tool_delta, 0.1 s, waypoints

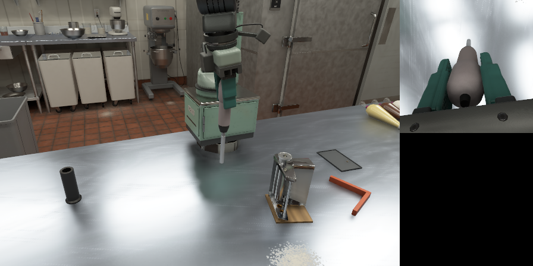R 64 205 598, 14 98 11, 26 7 -96, 36. Camera 579, 1 44 90, 100 -1 0

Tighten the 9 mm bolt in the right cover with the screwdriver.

R527507500500500491490
